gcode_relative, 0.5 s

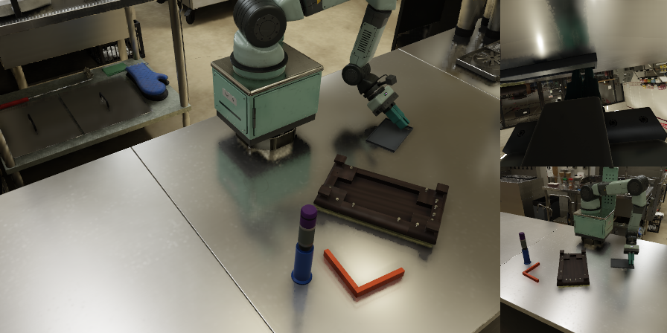R 234 370 23, 80 26 -54, -31 95 0, 6. Camera 972 -709 882, -63 42 -65, 56 83 0

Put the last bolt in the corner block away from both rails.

G91 G1 X4.6 Y-21.4 Z48.6 A-1.8 B5.4 C-9.8 S0.0
